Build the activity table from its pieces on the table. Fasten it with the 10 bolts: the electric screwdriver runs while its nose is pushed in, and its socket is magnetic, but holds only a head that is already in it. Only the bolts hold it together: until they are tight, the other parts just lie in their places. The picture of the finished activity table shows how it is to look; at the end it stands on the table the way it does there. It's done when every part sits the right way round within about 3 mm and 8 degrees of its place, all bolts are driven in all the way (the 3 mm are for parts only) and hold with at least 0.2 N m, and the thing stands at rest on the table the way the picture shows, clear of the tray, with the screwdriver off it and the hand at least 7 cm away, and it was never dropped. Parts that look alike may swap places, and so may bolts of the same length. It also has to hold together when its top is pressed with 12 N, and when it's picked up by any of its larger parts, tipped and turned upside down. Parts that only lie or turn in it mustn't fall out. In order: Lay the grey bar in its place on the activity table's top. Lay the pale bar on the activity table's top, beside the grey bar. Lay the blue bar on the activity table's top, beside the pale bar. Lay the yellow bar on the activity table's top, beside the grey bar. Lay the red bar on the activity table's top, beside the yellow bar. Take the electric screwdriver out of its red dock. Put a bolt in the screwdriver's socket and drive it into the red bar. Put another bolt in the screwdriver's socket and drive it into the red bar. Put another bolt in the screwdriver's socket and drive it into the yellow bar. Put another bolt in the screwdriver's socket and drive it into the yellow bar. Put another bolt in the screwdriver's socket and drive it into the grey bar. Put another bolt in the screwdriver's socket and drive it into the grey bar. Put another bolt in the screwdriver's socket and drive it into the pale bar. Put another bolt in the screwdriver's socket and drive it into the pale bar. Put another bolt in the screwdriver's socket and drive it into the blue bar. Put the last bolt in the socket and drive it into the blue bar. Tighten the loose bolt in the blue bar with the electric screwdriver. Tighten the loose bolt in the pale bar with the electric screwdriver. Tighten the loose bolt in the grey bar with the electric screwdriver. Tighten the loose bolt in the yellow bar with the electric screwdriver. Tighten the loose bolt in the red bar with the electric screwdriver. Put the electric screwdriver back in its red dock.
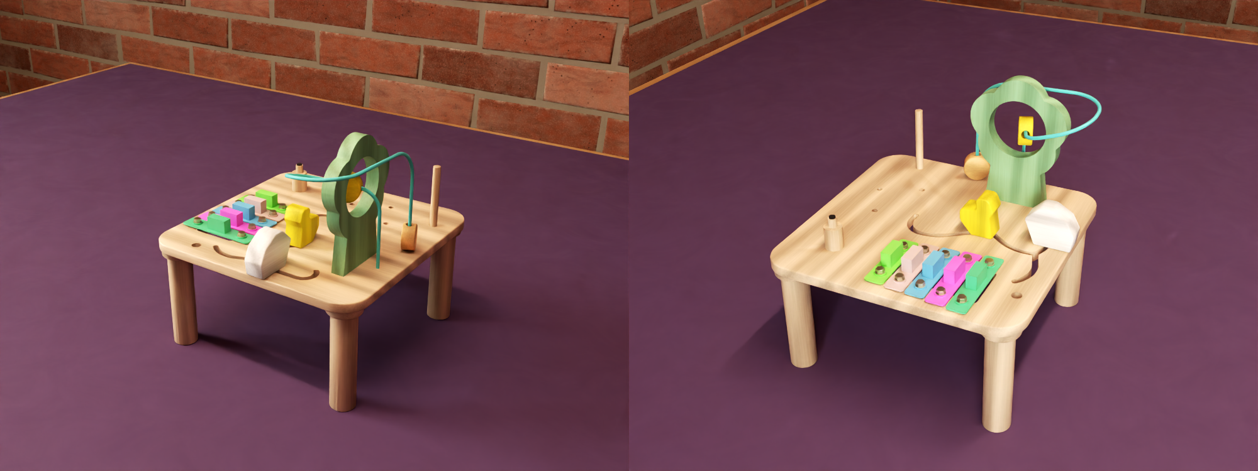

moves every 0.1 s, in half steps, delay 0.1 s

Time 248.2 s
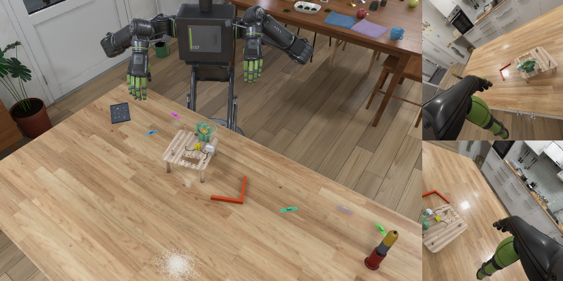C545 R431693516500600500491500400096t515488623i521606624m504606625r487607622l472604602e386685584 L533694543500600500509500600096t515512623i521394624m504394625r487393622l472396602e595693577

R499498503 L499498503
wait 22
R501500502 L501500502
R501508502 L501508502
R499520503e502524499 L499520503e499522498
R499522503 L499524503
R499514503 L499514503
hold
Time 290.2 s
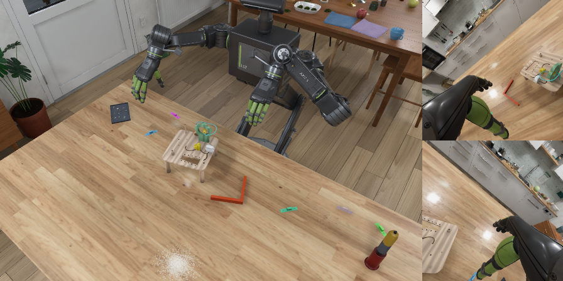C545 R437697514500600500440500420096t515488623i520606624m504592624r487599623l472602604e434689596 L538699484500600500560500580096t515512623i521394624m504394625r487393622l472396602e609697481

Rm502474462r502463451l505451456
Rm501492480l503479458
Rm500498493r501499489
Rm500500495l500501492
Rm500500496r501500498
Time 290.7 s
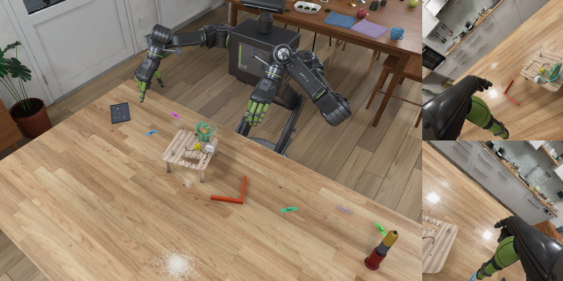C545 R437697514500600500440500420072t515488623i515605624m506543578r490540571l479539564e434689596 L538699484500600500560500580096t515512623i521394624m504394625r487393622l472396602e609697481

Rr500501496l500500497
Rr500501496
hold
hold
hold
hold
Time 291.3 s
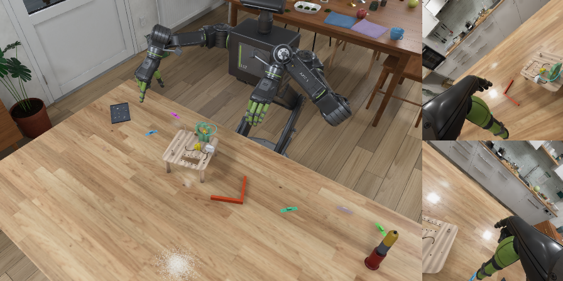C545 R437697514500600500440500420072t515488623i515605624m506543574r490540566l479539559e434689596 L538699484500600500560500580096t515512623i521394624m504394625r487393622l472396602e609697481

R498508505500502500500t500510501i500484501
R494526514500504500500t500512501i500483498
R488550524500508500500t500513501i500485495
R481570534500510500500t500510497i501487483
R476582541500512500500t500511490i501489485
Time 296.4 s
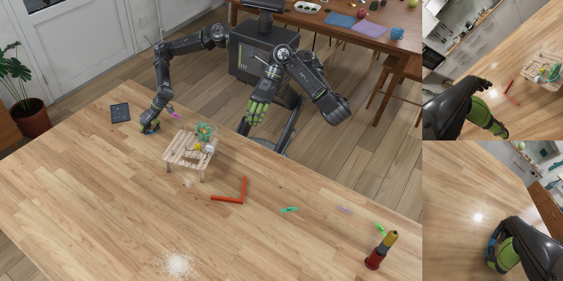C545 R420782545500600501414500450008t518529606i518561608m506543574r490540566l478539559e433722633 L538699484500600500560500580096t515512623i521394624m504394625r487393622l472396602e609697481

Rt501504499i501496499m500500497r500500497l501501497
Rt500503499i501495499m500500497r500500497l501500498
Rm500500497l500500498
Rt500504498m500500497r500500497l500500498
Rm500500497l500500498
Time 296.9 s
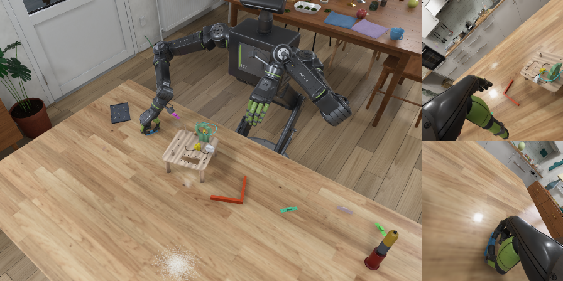C545 R420782545500600501414500450005t518532606i518561608m506543569r491540561l479540555e433722633 L538699484500600500560500580096t515512623i521394624m504394625r487393622l472396602e609697481

Ri501495498m500500497r499500497l500501498
Rm500500497l500501498
Rr500501498
Rm500501498l500501499
Rl500501499
Rr500501499
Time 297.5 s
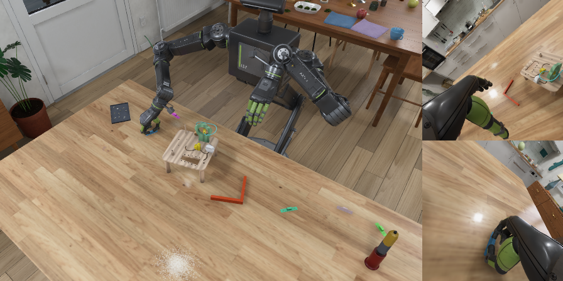C545 R420782545500600501414500450005t518532606i519561608m506544564r490541557l478541551e433722633 L538699484500600500560500580096t515512623i521394624m504394625r487393622l472396602e609697481

Rm500501499
Rr499501499
Rr499502499
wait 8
Ri500494497
R502488499
R504470498498496496500
R505446493497492495500
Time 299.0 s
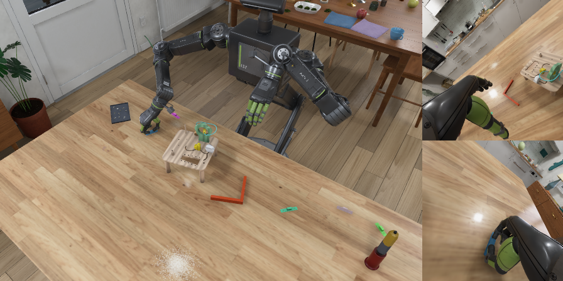C545 R420782545500600501414500450006t518532606i518561608m506545563r490543556l478542551e433722633 L538699484500600500560500580096t515512623i521394624m504394625r487393622l472396602e609697481

R507422487496490493500
R511406486498488492500
R511396486498486492500
R512398485498484492500
R516398483498482492500
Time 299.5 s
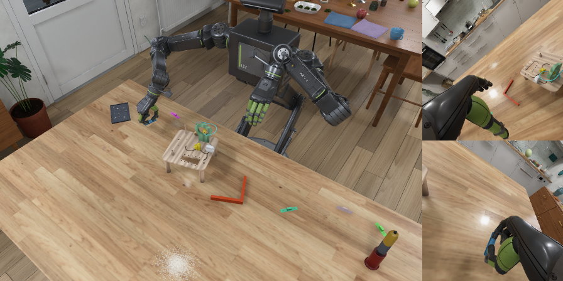C545 R422758541507600498420505440006t518532606i518561608m506545563r490543556l478542551e431715633 L538699484500600500560500580096t515512623i521394624m504394625r487393622l472396602e609697481

R526410471498482492500
R537426454499482494500
R550446439499480494500
R558468428498480496500
R564484423499482498500
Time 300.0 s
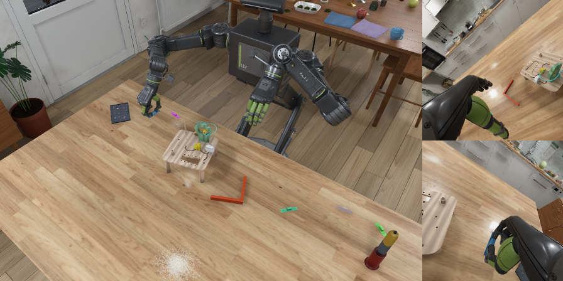C545 R432739529514599499432509427006t518532606i518561608m506545563r490543556l478542551e429709623 L538699484500600500560500580096t515512623i521394624m504394625r487393622l472396602e609697481

R571492419499484498500
R570496417497484499500
R565498420498482501500
R561498422499482503500
R563500421497484504500
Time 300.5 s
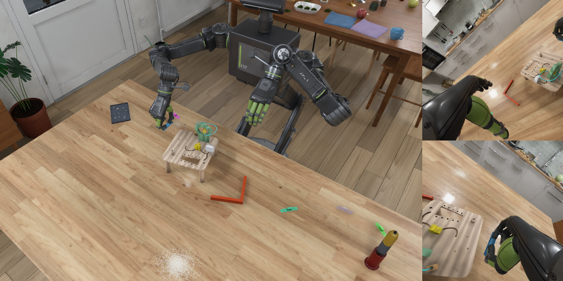C545 R449738507514599501445509417006t518532606i518561608m506545563r490543556l478542551e434709600 L538699484500600500560500580096t515512623i521394624m504394625r487393622l472396602e609697481

R562500424498486505500t500503499
R563498426499484507500i501494497
R561502431497484508500
R556518438496486509500
R546532450496488511500e540518455
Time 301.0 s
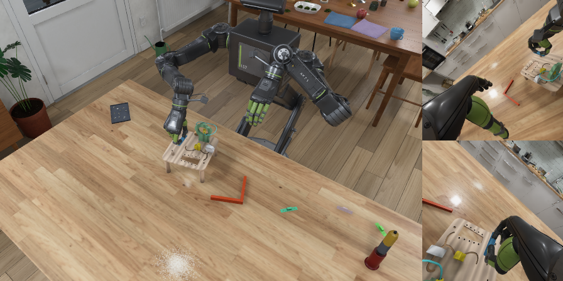C545 R466739486508600502458505409006t518532607i518560608m506545563r490543556l478542551e444707579 L538699483500600500560500580096t515512623i521394624m504394625r487393622l472396602e609696481

R530544467496490511500
R518548482496492509500
R510546493496494506500
R506532499497496504500
R503514501
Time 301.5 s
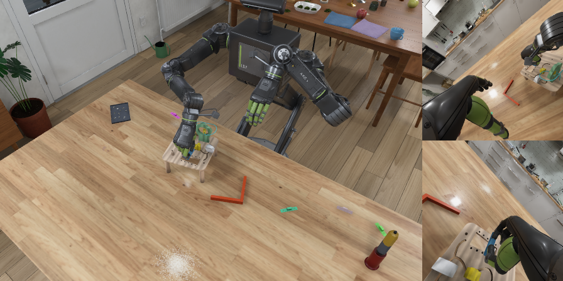C545 R472750479500600500465501406006t518532607i518560608m506545563r490543556l478542551e451712572 L538699483500600500560500580096t515512623i521394624m504394625r487393622l472396602e609696481

hold
R499498503
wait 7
Rt499503498
hold
hold
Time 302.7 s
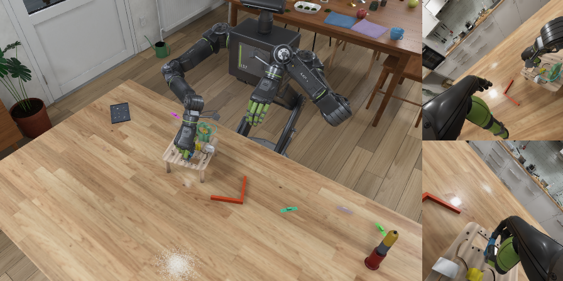C545 R472752478500600500465500406006t518532607i518560608m506545563r490543556l478542551e451714572 L538699483500600500560500580096t515512623i521394624m504394625r487393622l472396602e609696481

hold
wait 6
R499506503498496501500
R496518502498492501500
R496522502498492501500
R499520503
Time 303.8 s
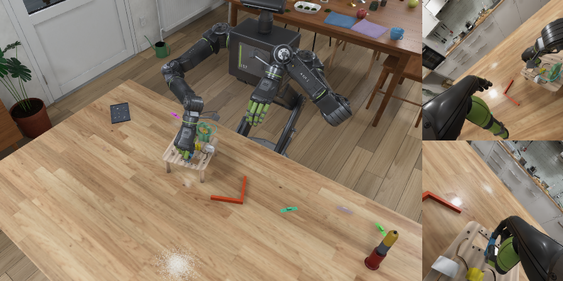C545 R472754478499600499468499405006t518532606i518560608m506545563r490543556l478542551e451715573 L538699483500600500560500580096t515512623i521394624m504394625r487393622l472396602e609696481

R501512502
R501506502
R501502502
R499502503
hold
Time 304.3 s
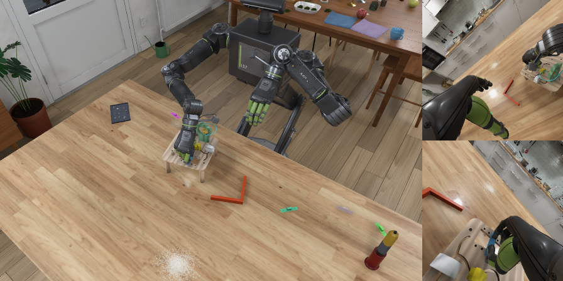C545 R472758478499600499470498405006t518532606i518560608m506545563r490543556l478542551e451716573 L538699484500600500560500580096t515512623i521394624m504394625r487393622l472396602e609696481

hold
hold
hold
Rt500503499
hold
hold
hold
R502502504
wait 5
Rt500502499i501496499
R499504503t500501500i500499500
Rt500499500i500501500
R499500503t500496501i499504500
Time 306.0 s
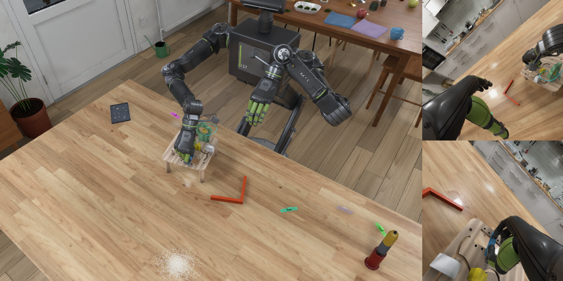C545 R472758478499600498470498405006t518532607i518561608m506545563r490543556l478542551e451716573 L538699484500600500560500580096t515512623i521394624m504394625r487393622l472396602e609696481

R499494503t499494501i499506500m500500501
R499484503t499494501i499506500m500499505r500499502l500499501
R498476505t500498499i500503499m500499506r500498506l501498505
R494474505i500501500m500500506r500498504l500499504
R491478505m500500506r500499506l500500504
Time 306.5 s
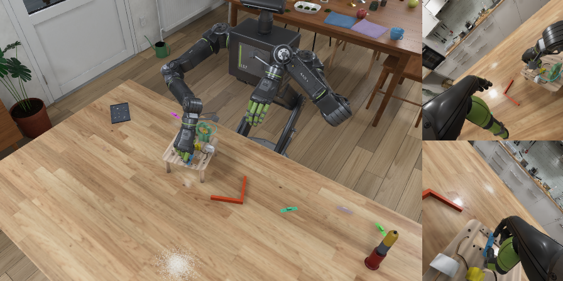C545 R471755478499600499470499405015t517526607i517567607m506544568r490541560l478540554e450715573 L538699483500600500560500580096t515512623i521394624m504394625r487393622l472396602e609696481

R493488504t500501500m500499505r500499505l500499504
Rr500499505
Rm500500502r500500502l501499503
Rr500500501
hold
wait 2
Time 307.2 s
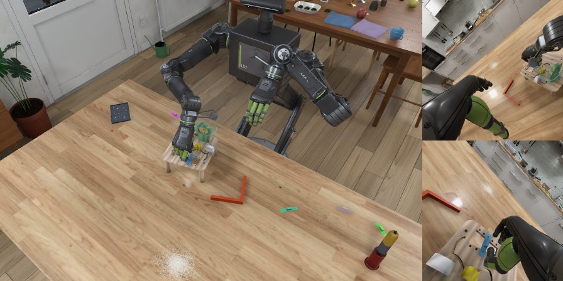C545 R470753479499600499470499405014t517527607i517568608m506544574r490540566l479539560e450714574 L538699483500600500560500580096t515512623i521394624m504394625r487393622l472396602e609696481

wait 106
Li499500500m500504500
Li498500500m500524497r500516501l500505502
Li496500500m501550480r500543492l502529507
Li495500500m502554456r502562465l506558491
Lm502534457r503547448l507558463
Lm501512474l505532455
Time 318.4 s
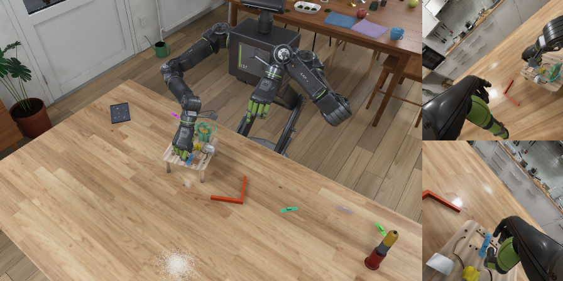C545 R470753479499600499470499405014t517527607i517568608m506544574r490540566l479539560e450714574 L538699483500600500560500580074t515512623i516395624m505451593r488450600l475443603e609696481

Ll501507470
Lm500501495l500499487
Lr500500496
Ll500500497
hold
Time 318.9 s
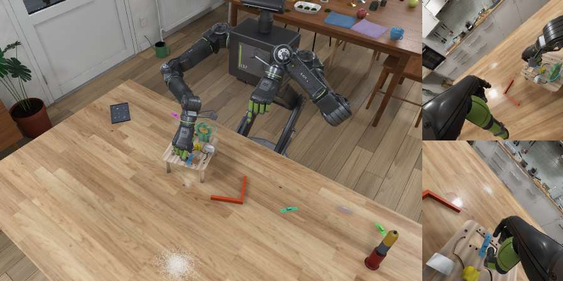C545 R470753479499600499470499405014t517527607i517568608m506544574r490540566l479539560e450714574 L538699483500600500560500580071t515512623i515396624m506456575r490460568l479461561e609696481

Lr500500499
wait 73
R500486504500498500500 L494502496500500504500t500489501i500512501
R501468506502496499500 L485510483502500513500t500488501e525506505
R502442508504494500500e499474494 L475520468504502521500t500487501i500512499
R502420513508492503500 L467530452504502530500t500490496i500510489e544534511
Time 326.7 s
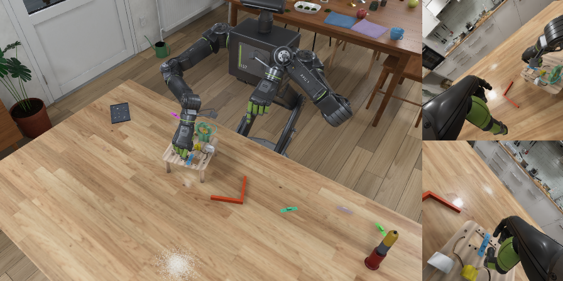C545 R470750479500600499471499404014t517527607i517568608m506544574r490540566l479539560e449712574 L536700482496600501560501580057t515503624i515407626m506456575r490460567l478461560e611697481

R505416527513492503500 L463538445504500534500t500489490i501513482
R506410544513494500500 L462536438501500538500t501488483i501510485e538556517
R507430563517496498500 L466538437497498539500t501490486i501509492
R508452583517496498500 L472540431492494538500t501489491i501510498
R510474596517498498500 L482546429484492535500t500490497i501512500
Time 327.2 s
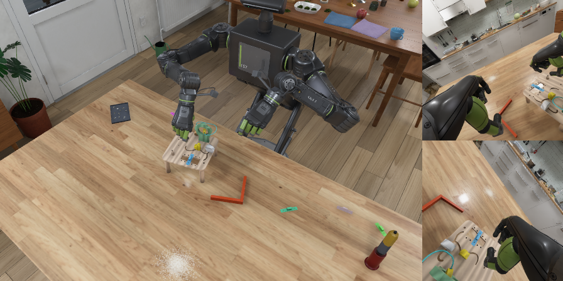C545 R472730488499599510476509403014t517527607i517568608m506544574r490540566l479539560e447700574 L526710466467594503557517580030t517485609i516424608m506456575r490460567l478461560e621709485

R507486602516500496500 L490552431478492531500t501488499i501512500
R503496604516502496500 L500562442473488527500i501505500
R501498605515502495500 L506572454471486522500i501505500
R502500602515502495500 L511570472474482515500t500495500
R502502597515502495500 L515562486481474512500t500499500i500502499
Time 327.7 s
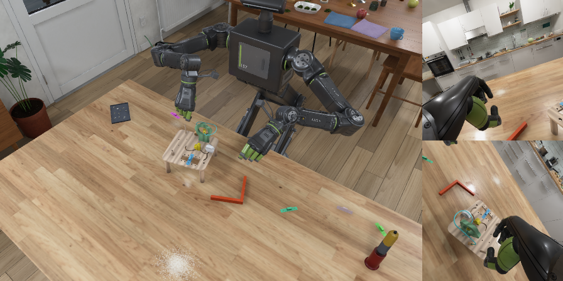C545 R474726515501597523477523405014t517527607i517568608m506544574r490540566l479539560e438699587 L523725448444581482542546578009t518471606i518437608m506456574r490460567l478461560e631721493

R503504595515504495500e475488553 L520546490491466509500t500497497i501508496m500500498r500499498l500499498
R506502596515504495500e476472559 L525532487499462507500t501490494i502514492m500500497r500500497l501500497
R507506597515504495500e479474564 L531526486505462506500t502485492i503516491m500500497r500500497l501499497
R505516594514504493500 L539520485508464507500t502488495i502509496m500500497r500500497l501499497
R502534580516504492500 L544524485512464505500t499504503i498491505m500500502r500500502l500500502e496520509
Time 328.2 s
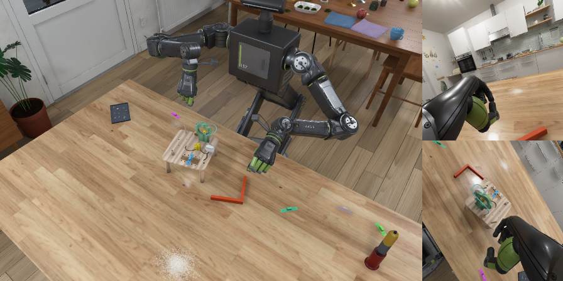C545 R475726541506594535476535410014t517527607i517568608m506544574r490540566l479539560e432695603 L529737443447575460514554583000t518462602i520450602m506457571r490460564l479461557e631735499

R503546559514504493500 L546520481512464505500m500500502r500500502l500500502
R502558539511504495500 L548524480513466504500t499505504
R501562524509504495500 L554530479516466501500m500500502r500500501l500500501
R501554515509504495500 L560530481517466498500t500501501
R501546511507502496500 L563534482517464498500
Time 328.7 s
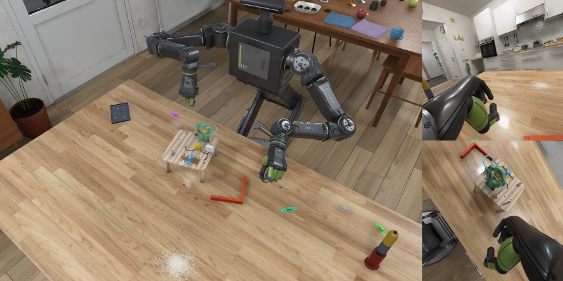C545 R476739555512589545475546415014t517527607i517568608m506544574r490540566l479539560e429701613 L543744437457578454484544589002t517465606i518441607m506457573r490460565l479460558e631739502

R502530508 L568534484517466498500e509498504
R500512504 L578534485518468495500
L582534485519468493500
L580536486521468494500
L584538489521468494500
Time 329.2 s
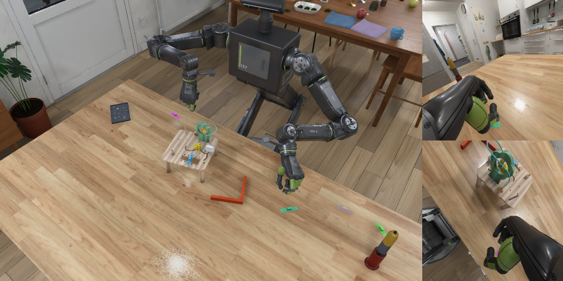C545 R476746557514587548475550417014t517527607i517568608m506544574r490540566l479539560e429704615 L563754433474586457458530586002t517466606i518441607m506457574r490460566l479461559e634739504

L589538491522470491500e522484504
L591538494522472491500
L594534495522472491500e525474501
L596530499525470492500
L596522503525470492500
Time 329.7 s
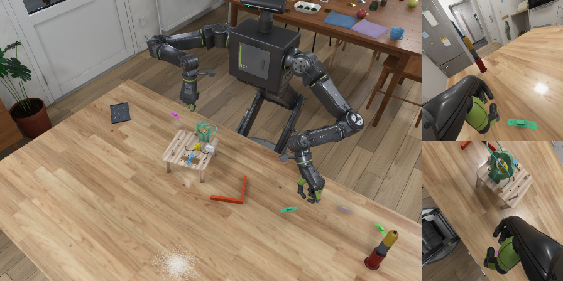C545 R476746557514587547475550417014t517527607i517568608m506544574r490540566l479539560e430704615 L587766430490595471437516576002t517466606i518441607m506457574r490460566l479461559e640734505

L596518508523472493500e525470505
L599512510524472495500
L599506510523472497500
L595504510521474498500
L574510510515480499500
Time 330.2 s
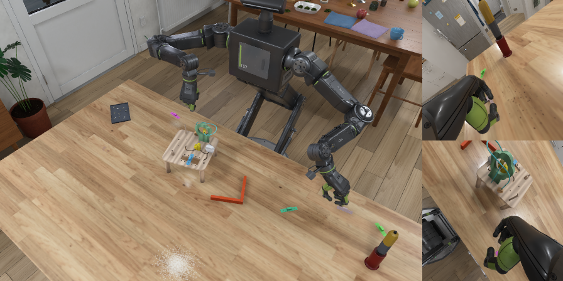C545 R476746557514587548475550417014t517527607i517568608m506544574r490540566l479539560e430704615 L614771433500600492419504558002t517466606i518441607m506457574r490460566l479461559e647727507

L541526506509488500500
L513528504
L501514502
hold
hold
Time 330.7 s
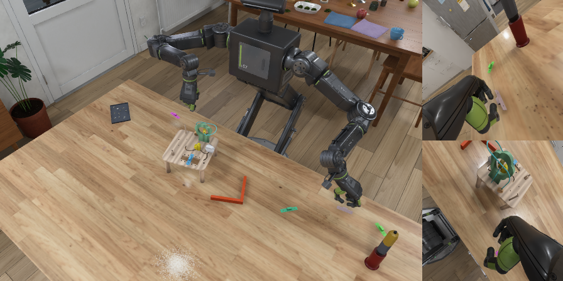C545 R476746557514587548475550417014t517527607i517568608m506544574r490540566l479539560e430704615 L624776434500600500414500550002t517466606i518441607m506457574r490460566l479461559e649726508

hold
hold
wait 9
L492492506t499512500i498488500
L480486510500498500500t498520505i497477506
L469482514t498519513i496472517
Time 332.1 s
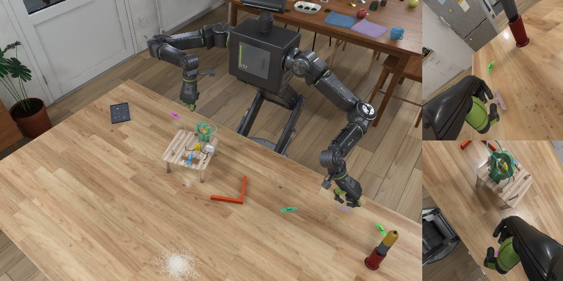C545 R476746557514587548475550417014t517527607i517568608m506544574r490540566l479539560e430704615 L624776434500600500414500550006t517468606i518438608m506457574r490460566l479461559e649726508

L463478516501498497500t501520517i499483516
L469486514
L480504510500498500500t500507505i501499502
L491514505
L496512500t500501500
